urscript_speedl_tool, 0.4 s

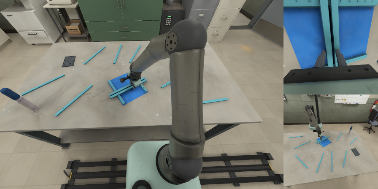R -66 638 533, -16 96 25, -53 -29 80, 30. Base. Camera 671, 0 82 57, 100 0 0

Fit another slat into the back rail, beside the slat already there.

speedl(in_tool([0.000, 0.004, -0.014, 0.00, 0.00, 0.00]), a=5)
rq_move(185)
set_base([0.000, 0.000, 0.000])
